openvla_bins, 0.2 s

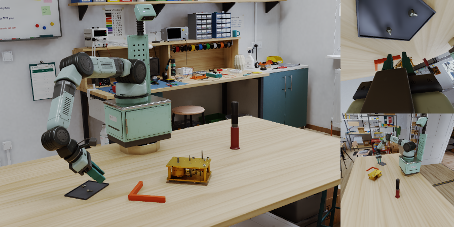R -256 229 1537, 60 64 48, -23 -43 87, 27. Camera 624, -4 -97 -23

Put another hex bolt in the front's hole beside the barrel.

99 134 125 107 138 109 64
